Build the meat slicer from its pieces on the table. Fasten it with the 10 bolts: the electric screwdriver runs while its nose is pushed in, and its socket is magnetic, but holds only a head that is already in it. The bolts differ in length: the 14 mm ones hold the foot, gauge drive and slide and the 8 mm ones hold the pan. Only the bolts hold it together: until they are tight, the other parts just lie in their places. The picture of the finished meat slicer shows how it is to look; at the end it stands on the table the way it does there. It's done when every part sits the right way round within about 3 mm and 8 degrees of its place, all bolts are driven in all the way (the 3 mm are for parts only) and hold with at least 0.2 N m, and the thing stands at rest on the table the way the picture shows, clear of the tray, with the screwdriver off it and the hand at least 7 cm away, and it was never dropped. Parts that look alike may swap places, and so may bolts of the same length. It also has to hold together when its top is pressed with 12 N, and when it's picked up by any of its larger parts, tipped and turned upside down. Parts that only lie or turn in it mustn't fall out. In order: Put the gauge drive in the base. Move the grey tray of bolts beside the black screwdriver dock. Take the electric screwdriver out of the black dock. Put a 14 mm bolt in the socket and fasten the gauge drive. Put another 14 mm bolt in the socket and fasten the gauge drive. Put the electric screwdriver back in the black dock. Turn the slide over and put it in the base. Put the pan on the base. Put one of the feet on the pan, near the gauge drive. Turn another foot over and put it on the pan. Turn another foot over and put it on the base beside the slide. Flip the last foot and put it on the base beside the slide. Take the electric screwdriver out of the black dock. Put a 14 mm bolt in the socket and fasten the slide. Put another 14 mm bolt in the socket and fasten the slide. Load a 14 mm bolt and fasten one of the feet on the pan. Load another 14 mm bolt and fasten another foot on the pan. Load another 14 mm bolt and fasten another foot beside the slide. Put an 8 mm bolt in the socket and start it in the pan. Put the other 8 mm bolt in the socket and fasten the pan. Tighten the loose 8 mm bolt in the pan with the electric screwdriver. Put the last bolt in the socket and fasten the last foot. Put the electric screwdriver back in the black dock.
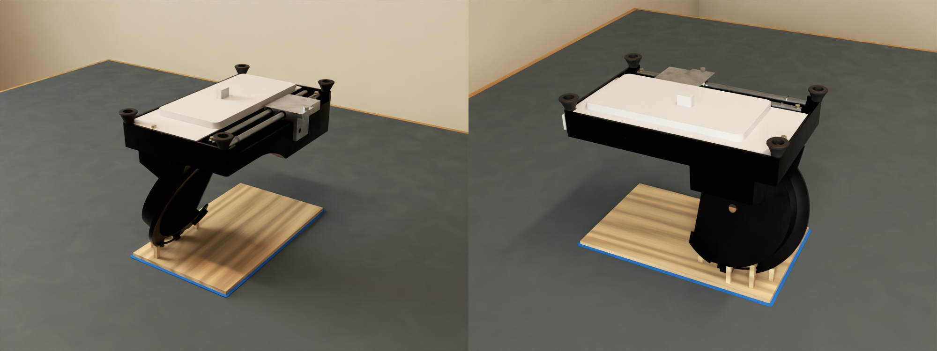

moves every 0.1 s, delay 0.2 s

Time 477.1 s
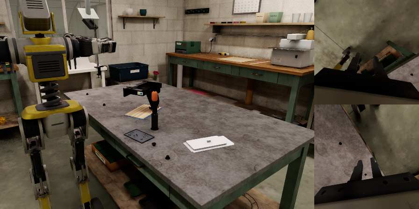C520 R349580664500600499404500471024e420539657 L249584637500600499534501594038e243535566

R512499501500503500500 L509499511500503500500
R512500501500503500500 L509500510500502500500
R508500501 L507500508500502500500
R504500500 L503500504
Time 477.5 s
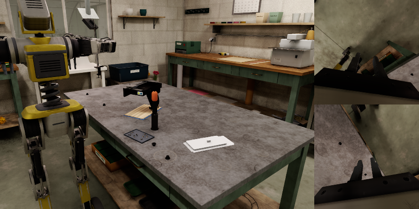C520 R350580664500600499404500471024e420538658 L250584637500600499535501594038e245534566

L500500501
hold
R501500500500501500500 L501500501
hold
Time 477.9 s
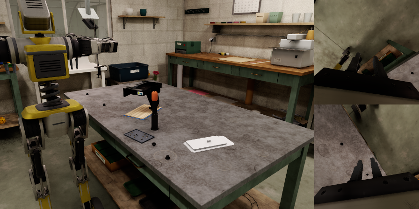C520 R352580664500600499404500473024e423538657 L252584640500600499536501593038e247534569

hold
hold
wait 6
B495500500
B484500501
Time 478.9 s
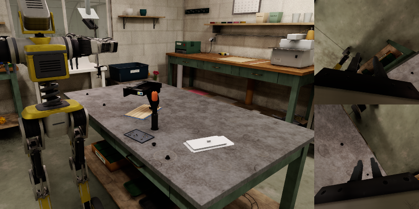C520 R353580664500600499404500474024e423538657 L252584640500600499537501593038e247534569

R500499499 B470500501
L501498497 B458500502
B448500502
R499500499 B442500502
